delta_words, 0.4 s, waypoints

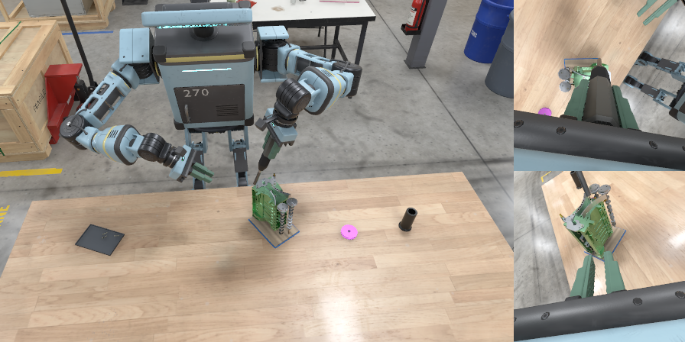R -165 934 873, 83 55 -10, -20 13 -97, 15. L 34 783 840, -28 96 3, -40 -14 91, 31. Base. Camera 1191, 0 72 69, 100 0 0

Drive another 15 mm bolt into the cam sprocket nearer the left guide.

R left 74 down 41 near 15 tipaway 23 cw 21 tipleft 8 L right 67 down 2 near 27 tipnear 1 tipright 14 close 31 B500500500
